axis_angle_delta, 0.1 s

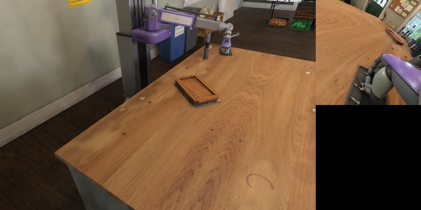R 636 288 -2, 10 3 -99, 26 -97 0, 0, tips 17 37 103, 19 59 104, 6 36 87, -9 32 78, -18 32 71. Base. Camera 1133 -1475 698, -47 67 -58, 82 57 -2

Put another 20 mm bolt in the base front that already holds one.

position: 0.0 -0.1 -0.2; rotation: -0.65 0.75 -0.13 0.1; thumb: 0.1 0.4 -0.1; index: 0.1 -0.4 -0.1; middle: 0.0 -0.1 -0.3; ring: 0.0 -0.1 -0.3; little: 0.0 -0.1 -0.2
base: 0.0 0.0 0.0
